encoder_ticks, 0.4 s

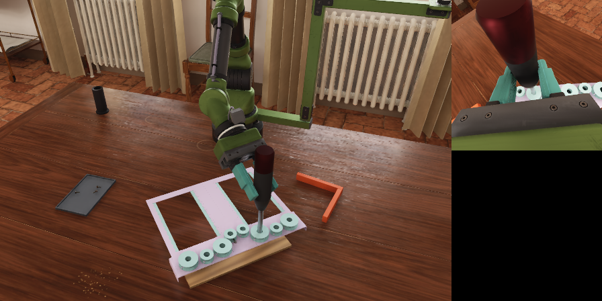R joints -10 15 1 119 88 40 46, 459 212 962, 53 67 -52, 78 -62 1, 38. Camera 1028 359 1478, -76 -30 -58, -35 93 -1
1932,2215,2056,3402,3050,2501,2568,38

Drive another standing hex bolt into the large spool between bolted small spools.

1931,2221,2056,3405,3062,2501,2554,28
